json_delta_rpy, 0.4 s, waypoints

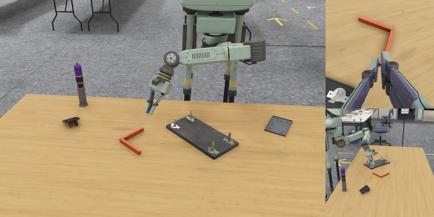R 682 -294 110, 44 -36 -82, -40 -90 18, 5. Base. Camera 1841 -113 788, -86 -9 -50, -10 99 -1

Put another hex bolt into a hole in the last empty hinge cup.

{"arm": {"position": {"x": -4.8, "y": 31.4, "z": 6.0}, "rotation": {"roll": 9.3, "pitch": 22.8, "yaw": 20.4}, "grip": 0.00}, "base": {"forward": 0.0, "left": -0.1, "turn_left": 0.0}}
